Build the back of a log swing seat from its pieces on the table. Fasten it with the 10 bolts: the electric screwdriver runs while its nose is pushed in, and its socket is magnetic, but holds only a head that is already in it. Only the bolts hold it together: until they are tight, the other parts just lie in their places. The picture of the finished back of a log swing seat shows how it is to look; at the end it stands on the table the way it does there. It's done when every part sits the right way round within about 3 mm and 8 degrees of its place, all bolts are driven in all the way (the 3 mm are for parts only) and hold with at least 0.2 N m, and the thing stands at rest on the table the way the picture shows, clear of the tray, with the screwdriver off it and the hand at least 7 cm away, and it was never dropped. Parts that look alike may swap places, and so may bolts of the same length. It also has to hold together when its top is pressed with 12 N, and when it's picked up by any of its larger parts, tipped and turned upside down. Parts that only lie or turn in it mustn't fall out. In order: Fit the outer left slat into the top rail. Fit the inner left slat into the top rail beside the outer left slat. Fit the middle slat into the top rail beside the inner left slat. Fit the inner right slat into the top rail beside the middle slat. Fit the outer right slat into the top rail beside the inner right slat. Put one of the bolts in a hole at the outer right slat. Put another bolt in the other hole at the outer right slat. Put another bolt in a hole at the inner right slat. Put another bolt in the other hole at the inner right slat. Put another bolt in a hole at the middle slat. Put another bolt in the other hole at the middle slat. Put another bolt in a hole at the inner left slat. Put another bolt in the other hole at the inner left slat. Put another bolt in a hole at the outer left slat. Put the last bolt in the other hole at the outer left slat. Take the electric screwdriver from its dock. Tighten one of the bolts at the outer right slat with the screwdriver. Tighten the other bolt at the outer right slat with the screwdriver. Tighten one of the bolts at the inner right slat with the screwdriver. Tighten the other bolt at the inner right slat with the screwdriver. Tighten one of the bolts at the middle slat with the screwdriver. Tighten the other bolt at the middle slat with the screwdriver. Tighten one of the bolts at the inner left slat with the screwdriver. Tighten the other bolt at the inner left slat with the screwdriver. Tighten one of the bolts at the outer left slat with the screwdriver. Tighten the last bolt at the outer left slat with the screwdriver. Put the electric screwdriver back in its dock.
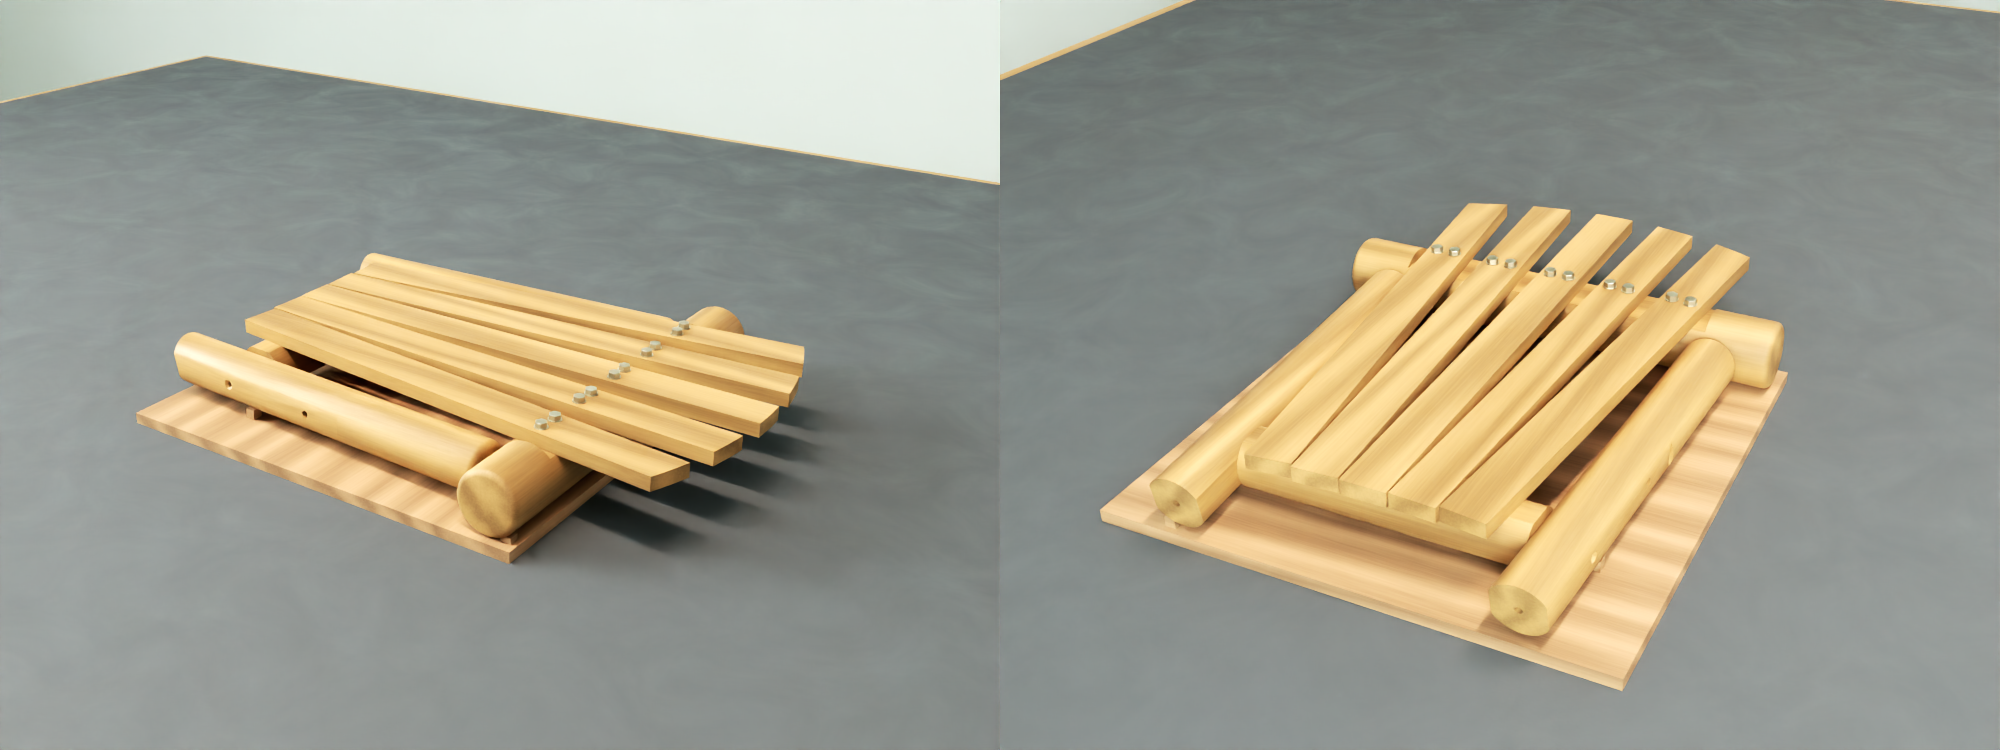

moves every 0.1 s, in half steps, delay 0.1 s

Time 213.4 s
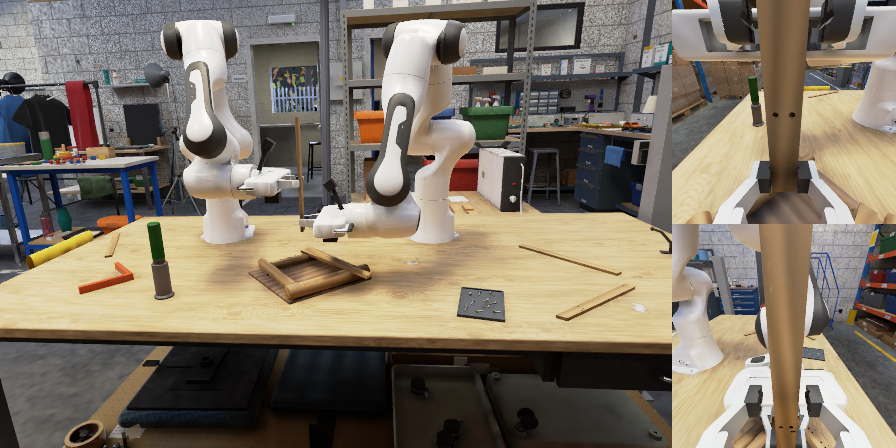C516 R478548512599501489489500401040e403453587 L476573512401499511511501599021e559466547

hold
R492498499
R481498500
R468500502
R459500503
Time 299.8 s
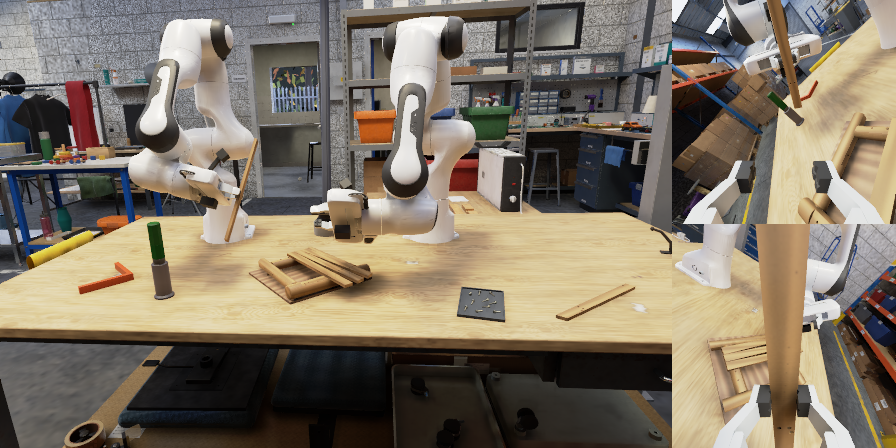C516 R440556521597522490502451413020e397450599 L484569502401500510507571570050e560464549

R601484499473498481500
R597488500476500484500
R590492500481500487500
R580494501486502491500
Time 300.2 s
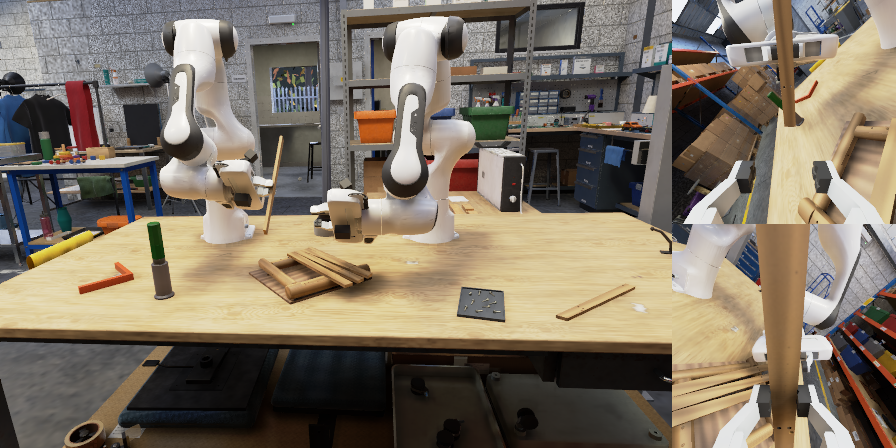C516 R461553521599506490496434425020e401451594 L484569502401500510507571570050e560464549

R564496498493502496500
R549498497497502497500
R533500496
R520500496
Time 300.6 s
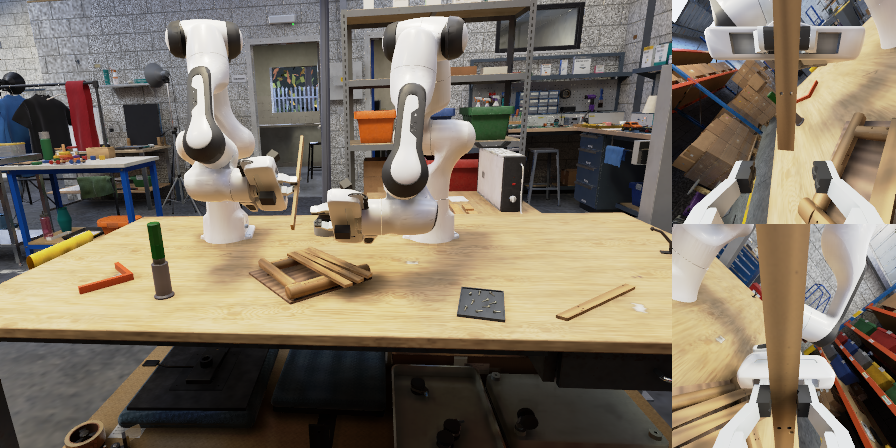C516 R476552521599501490493429430020e405452591 L484569502401500510507571570050e560464549

R509500497
hold
hold
hold
